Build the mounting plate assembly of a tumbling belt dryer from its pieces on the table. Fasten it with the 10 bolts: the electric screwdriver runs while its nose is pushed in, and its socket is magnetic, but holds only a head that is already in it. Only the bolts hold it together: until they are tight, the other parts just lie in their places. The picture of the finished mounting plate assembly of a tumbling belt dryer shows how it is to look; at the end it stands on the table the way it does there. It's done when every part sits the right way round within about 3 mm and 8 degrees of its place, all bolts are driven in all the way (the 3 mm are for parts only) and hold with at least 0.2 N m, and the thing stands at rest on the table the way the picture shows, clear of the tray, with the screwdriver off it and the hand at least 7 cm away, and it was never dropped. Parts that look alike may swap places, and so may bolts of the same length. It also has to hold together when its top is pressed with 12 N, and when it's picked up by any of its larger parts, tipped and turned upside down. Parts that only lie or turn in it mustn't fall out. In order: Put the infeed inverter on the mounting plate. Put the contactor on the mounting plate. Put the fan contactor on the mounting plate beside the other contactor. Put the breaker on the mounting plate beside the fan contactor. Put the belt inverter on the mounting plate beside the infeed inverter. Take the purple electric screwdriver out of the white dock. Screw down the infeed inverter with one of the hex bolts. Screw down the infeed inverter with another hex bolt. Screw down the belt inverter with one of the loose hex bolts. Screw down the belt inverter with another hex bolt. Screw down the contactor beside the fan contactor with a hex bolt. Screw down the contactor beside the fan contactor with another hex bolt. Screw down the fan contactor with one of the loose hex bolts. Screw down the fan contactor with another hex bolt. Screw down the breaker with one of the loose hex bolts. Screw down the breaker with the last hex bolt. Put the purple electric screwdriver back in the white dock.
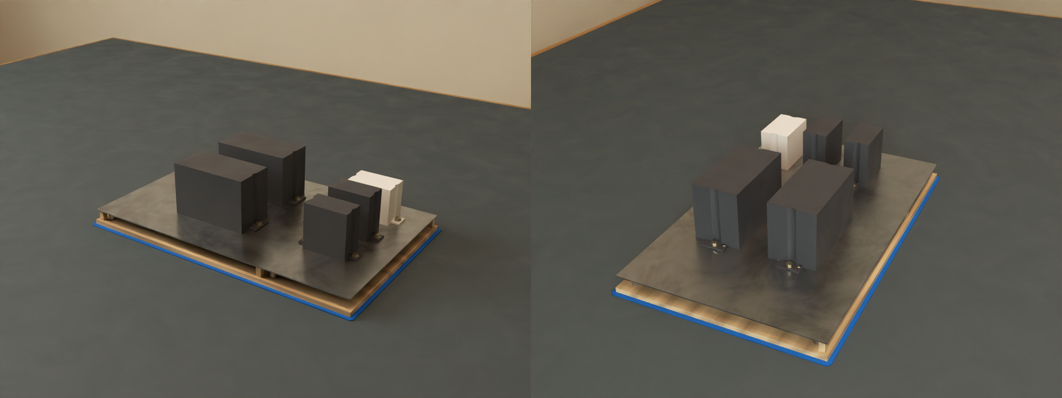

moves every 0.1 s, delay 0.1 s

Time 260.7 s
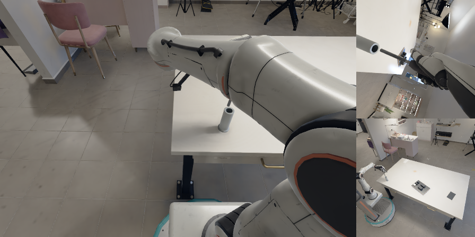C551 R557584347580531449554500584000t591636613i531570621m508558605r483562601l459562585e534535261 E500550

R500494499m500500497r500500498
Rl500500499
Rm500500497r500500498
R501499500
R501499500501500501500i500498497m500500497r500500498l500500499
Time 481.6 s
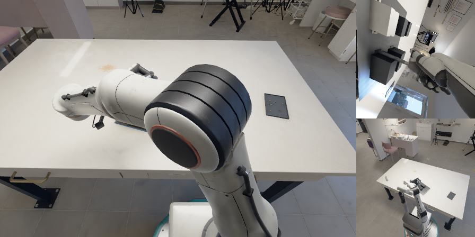C550 R491608371596528502498500600000t593635613i530546598m507546582r484547579l459559564e509540285 E500550

hold
hold
hold
R501502499
hold
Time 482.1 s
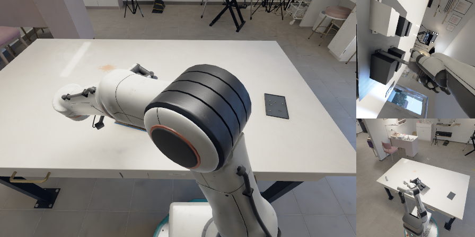C550 R491608371596528502498500600000t593635613i530546598m507546582r484547579l459559564e509540285 E500550

hold
hold
R502502500
hold
R501502499
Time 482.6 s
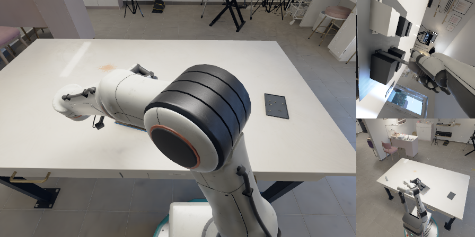C550 R491608371596528502498500600000t593635613i530546598m507546582r484547579l459559564e509540285 E500550

R501502499
hold
hold
hold
hold
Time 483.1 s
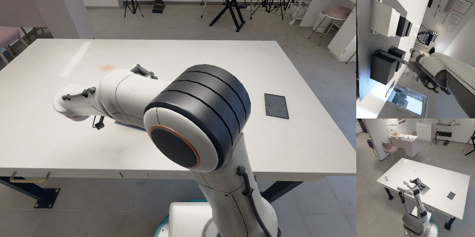C550 R491608371596528502498500600000t593635613i530546598m507546582r484547579l459559564e509540285 E500550

R502503499
hold
R501502500
hold
hold
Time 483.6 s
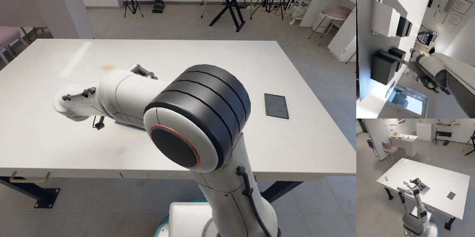C550 R491609371596528502498500600000t593635613i530546598m507546582r484547579l459559564e509540285 E500550

hold
hold
R501502499
hold
hold
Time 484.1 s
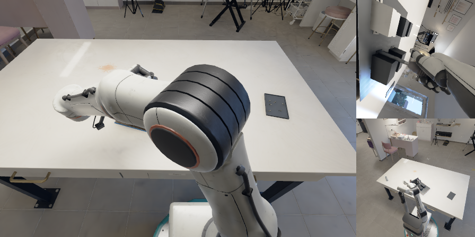C550 R491609371596528502498500600000t593635613i530546598m507546582r484547579l459559564e509540285 E500550

hold
hold
R502502499
hold
hold
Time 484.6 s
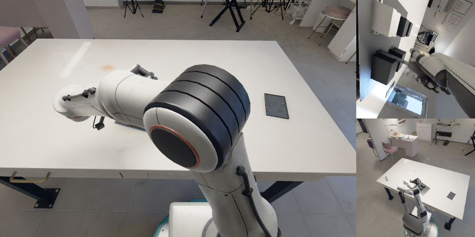C550 R491609371596528502498500600000t593635613i530546598m507546582r484547579l459559564e509540285 E500550

R501502500
Rr500502496
hold
hold
hold
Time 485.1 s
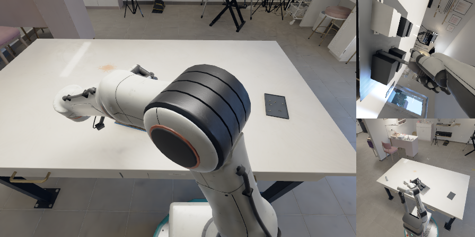C550 R491609371596528502498500600000t593635613i530546598m507546582r484547579l459559564e509540285 E500550

hold
hold
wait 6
R500500499
R499498499
R499495499l500501499
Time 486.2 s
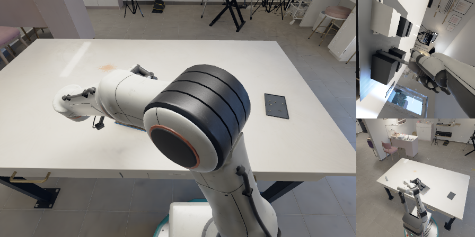C550 R491608371596528502498500600000t593635613i530546598m507546582r484547579l459559564e508540285 E500550

R499494499
R500490500
R501490500
hold
hold
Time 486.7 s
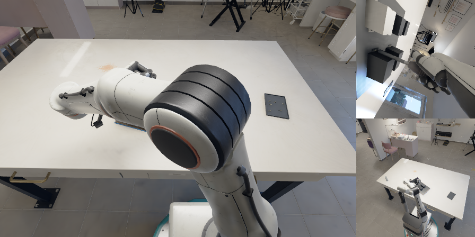C550 R490605371596527502498500600000t593635613i530546598m508546582r484547579l459559564e509540284 E500550

hold
R501498499
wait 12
R500496499
R500492500
R499486500
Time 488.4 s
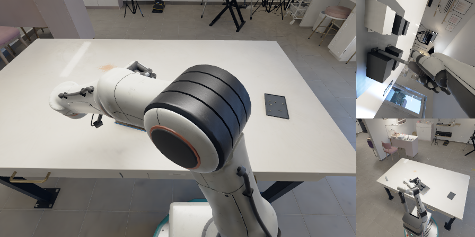C550 R490605371596526502498500600000t593635613i530546598m508546582r484547579l459559564e509540284 E500550

R498481501
R497474501
R501469502
R516470503500502501500
R532475504500504501500
